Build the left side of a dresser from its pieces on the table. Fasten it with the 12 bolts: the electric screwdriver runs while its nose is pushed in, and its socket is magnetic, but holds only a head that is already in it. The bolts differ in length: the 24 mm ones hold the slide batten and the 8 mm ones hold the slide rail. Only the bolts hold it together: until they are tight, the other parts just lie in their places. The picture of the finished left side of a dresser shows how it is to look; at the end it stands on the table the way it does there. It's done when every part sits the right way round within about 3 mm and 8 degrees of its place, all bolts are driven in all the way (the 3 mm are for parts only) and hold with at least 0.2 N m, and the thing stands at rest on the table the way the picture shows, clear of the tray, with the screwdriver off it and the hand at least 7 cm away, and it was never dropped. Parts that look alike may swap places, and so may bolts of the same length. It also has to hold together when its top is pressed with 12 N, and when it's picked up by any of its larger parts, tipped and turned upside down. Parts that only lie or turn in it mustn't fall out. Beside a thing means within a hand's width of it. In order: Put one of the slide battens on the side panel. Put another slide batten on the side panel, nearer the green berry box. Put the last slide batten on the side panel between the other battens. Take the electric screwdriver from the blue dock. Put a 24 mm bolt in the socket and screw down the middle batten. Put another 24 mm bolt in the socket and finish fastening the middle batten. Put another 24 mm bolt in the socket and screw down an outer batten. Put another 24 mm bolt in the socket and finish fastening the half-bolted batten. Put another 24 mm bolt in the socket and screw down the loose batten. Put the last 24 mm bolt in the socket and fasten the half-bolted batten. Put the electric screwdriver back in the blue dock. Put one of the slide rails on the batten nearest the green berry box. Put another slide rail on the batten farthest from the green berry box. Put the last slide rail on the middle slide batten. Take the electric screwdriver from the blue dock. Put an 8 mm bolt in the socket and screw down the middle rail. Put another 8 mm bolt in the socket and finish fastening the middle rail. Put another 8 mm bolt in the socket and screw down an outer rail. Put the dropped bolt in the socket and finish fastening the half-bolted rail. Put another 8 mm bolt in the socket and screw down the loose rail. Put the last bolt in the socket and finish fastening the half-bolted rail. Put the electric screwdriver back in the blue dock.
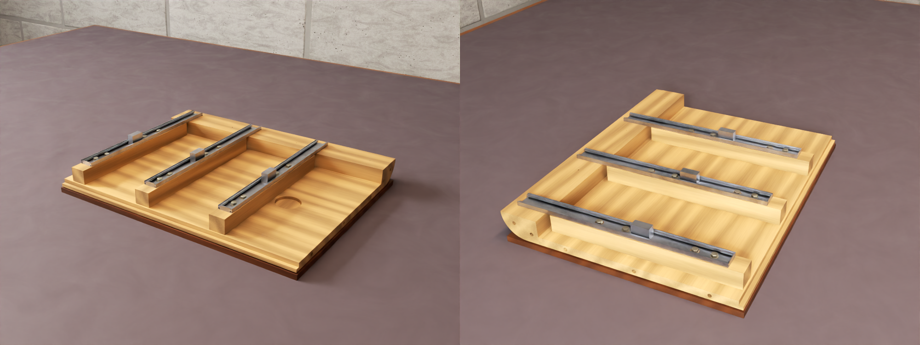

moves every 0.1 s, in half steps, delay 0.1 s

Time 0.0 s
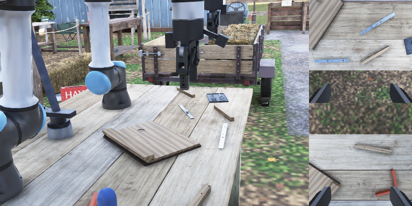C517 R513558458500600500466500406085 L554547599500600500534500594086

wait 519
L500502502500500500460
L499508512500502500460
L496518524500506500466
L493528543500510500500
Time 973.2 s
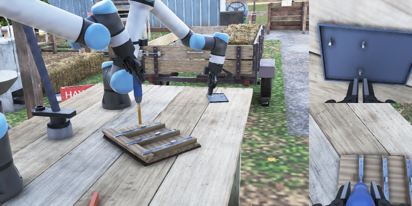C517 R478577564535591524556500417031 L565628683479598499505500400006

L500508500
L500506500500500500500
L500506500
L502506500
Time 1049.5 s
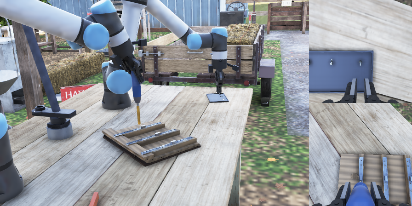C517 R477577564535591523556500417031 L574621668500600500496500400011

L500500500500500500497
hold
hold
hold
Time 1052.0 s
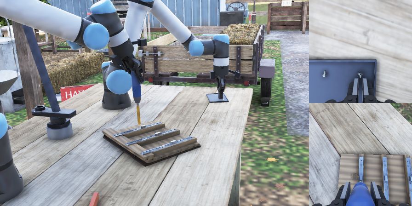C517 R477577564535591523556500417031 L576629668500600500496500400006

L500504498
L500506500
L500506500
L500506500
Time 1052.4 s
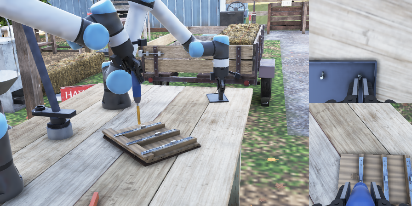C517 R477577564535591523556500417031 L576631668500600500496500400006

L506502500
L512500499
L516500499
L518500501
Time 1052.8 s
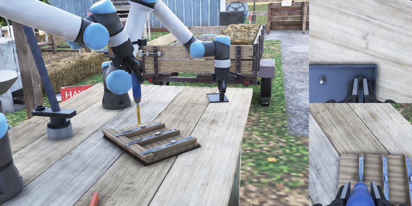C517 R477577564535591523556500417031 L578631668500600500496500400005

L516502501
L512502499
L508504499
hold
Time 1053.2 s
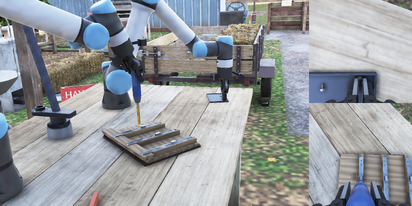C517 R477577564535591523556500417031 L581631668500600500496500400006

hold
L500502500500500500495
hold
hold
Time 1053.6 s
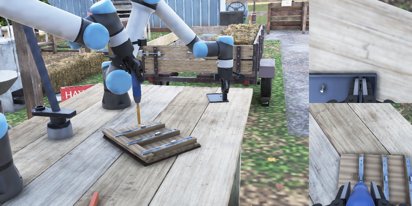C517 R477577564535591523556500417031 L581631668500600500496500400002

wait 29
R502496502
R510490505504500498500 L500498500
R521480513510500497500 L498492500
R536468526520500495500 L494478498498504498500
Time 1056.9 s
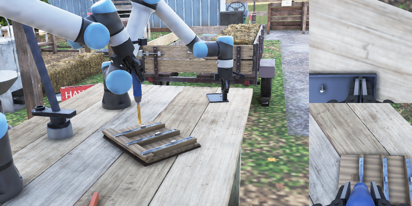C517 R478576564535590524556500417031 L581631668500600500496500400002

R549458539527500490500 L485466493494514496500
R564454550533500488500 L475456482489526493500
R572458555537500487500 L466454472485538489500
R578472557541500485500 L457460465479548485500
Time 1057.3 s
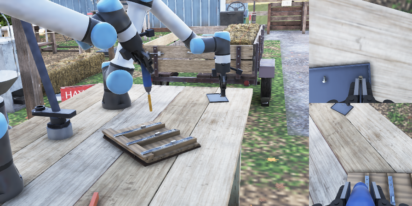C517 R489569572541582540556512418031 L578625666503600495486496401002

R582490558543500485500 L449468461475556484500
R580512559543500485500 L447474458473560484500
R574528555541500485500 L447478456473560486500
R568540551537498485500 L445482456473560486500
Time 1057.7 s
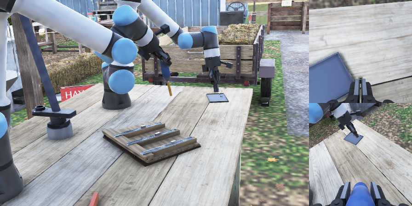C517 R507566585548562561558530424031 L568617658509597476447485417002

R557546548531498488500 L445484458473560484500
R543544541523500490500 L445488458473562484500
R528536532516500495500 L443490458473562484500
R514522521508500497500 L441490458473562484500
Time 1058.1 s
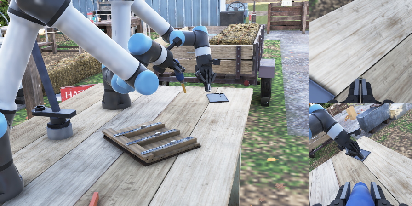C517 R519575595553543573562540432031 L556613648505589455414481453002

R505514512 L441492458473562484500
R502504506 L443498458473562484500
L445504460473560486500
L451508465477552488500
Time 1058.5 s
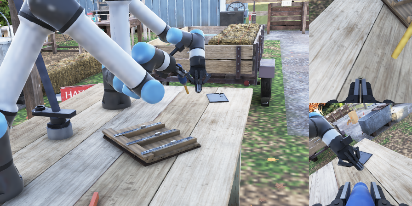C517 R521579598553540575562542433031 L543612639492579439401489499002

L460510473481542491500
L475510482488528495500
L485508489494516496500
L494504494
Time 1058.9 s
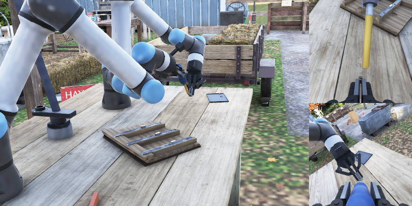C517 R521579598553540575562542433031 L534614633478571433405499531002

hold
L500500500
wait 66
R504502502
R506504504
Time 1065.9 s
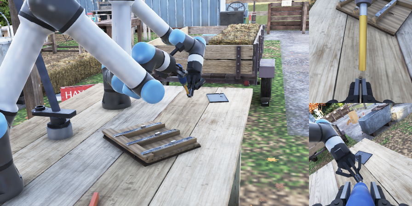C517 R521579598553540575562542433031 L533614632476571433406500533002

R504506506
R502504504
R500504502
R500502502
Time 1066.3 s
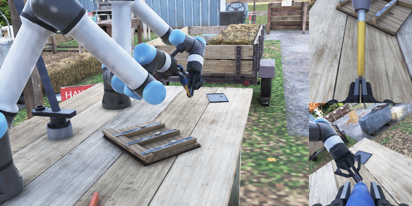C517 R523580599553540575562542433031 L533614632476571433406500533002

hold
R500500502
R500500502
R502502502
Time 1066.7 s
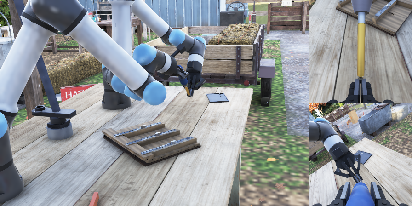C517 R523581599553540575562542433031 L533614632476571433406500533002

R502502502
R500502504
R500502504
R502504504
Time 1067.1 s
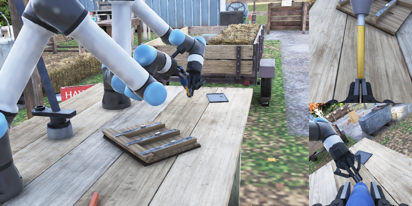C517 R523581600553540575562542433031 L533614633476571434406500533002

R502506506
hold
R500504506
R501506508
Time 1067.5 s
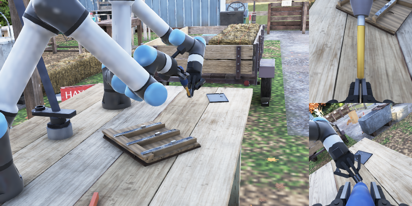C517 R523582600553540575562542433031 L533614633477571434406500533002

hold
R502506506
R502506506 L498496496498500500500
hold
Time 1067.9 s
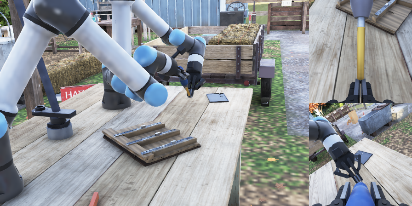C517 R523582601553540575562542434031 L533615633476571434406500533002

R500506504
L500498496
R500504502
R500502500
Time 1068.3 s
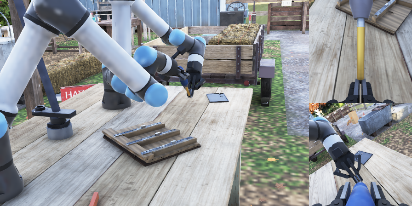C517 R523582601553540575562541434031 L533615633476571434406500534003

R498500500
R498498498
R498498500
hold
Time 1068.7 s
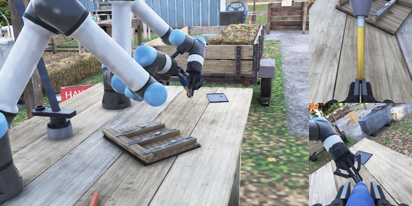C517 R523582600553540575562541433031 L533614633476571434406500534002

hold
hold
hold
hold
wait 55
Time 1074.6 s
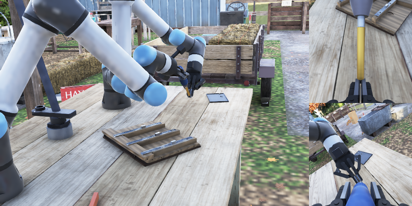C517 R523581600553540574562541433031 L533614633476571434406500534002

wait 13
L500500498498500500514
L500500498498500500508
hold
hold
hold
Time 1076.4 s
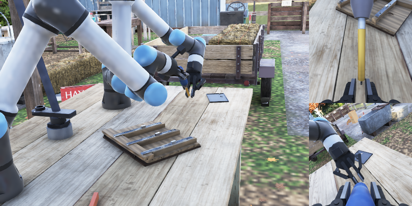C517 R523582601553540575562542433031 L533614632476570433406500534014

L500496504
L501490510
R500496496 L510484523504506498500
R498490494 L520482535506514494500
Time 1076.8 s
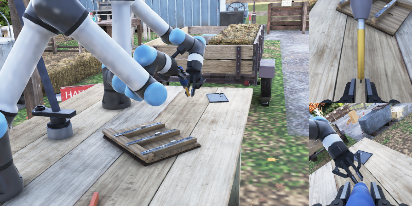C517 R523582600553540575562542433031 L534612635476571434406501535014

R489480487494500502500 L535480548509524485500
R480468477486500505500 L552480557513536481494
R465458464474500508500 L567486564516546475500
R449460455461500513500 L573498567520550473500
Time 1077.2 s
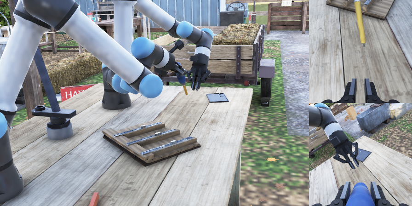C517 R520577597552547571561538431031 L543609645472579445416508554005

R436462446451500517500 L575506569522552470500
R428470441443502520500 L575510571522556468500
R430488441443502520500 L575516571522556468500
R436504442445500518500 L579522571522554468500
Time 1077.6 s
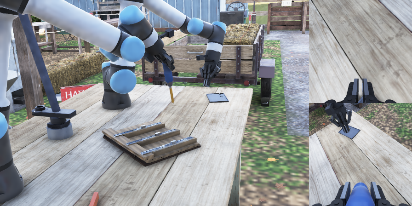C517 R506570585544576548557518420031 L559610660474591468447514584006

R453522453457500515500 L577528567522552468500
R468528466471500510500 L577532569522554468500
R483530481484500507500 L568534561520548471500
R494522494 L560532552518540475500
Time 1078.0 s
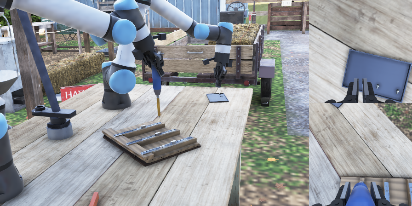C517 R496576576535590525557501418031 L578617676489599491490508599006

R498512500 L547524539515532479500
R500502500498500500500 L530518524509520485500
L517510513505510492500
hold
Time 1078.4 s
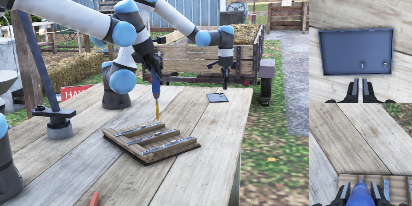C517 R496577576535591524557500418031 L585621682499600499507501600006

hold
hold
hold
hold
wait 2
